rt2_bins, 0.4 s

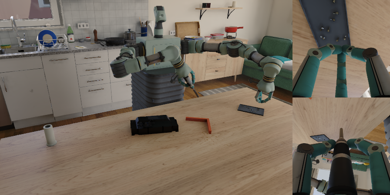R 445 -1 198, 0 57 -82, -96 23 16, 23, tips 0 -20 146, 19 10 146, -15 8 145. L 602 423 72, -17 12 -98, -80 56 21, 0, tips 0 9 144, 6 -3 144, -6 -3 144. Base. Camera 1375 -708 625, -83 38 -41, 42 91 -1

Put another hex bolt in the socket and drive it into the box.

0 128 128 128 128 128 128 239 128 128 128 128 128 128 127 128 129 126 129 121 128 128 128 255 128 127 128 128 128 128 128 128 128 128 128 128
